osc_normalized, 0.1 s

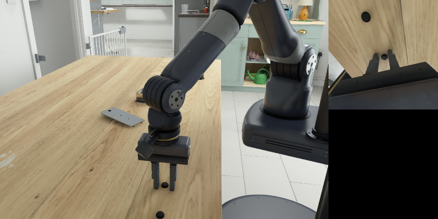R 259 503 12, 0 -1 -100, 95 30 0, 27. Base. Camera -5 991 429, 44 -81 -38, -88 -47 0

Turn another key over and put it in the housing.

[0.000, 0.000, 0.000, -0.005, -0.001, 0.001, 0.56, 0.000, 0.000, 0.000]
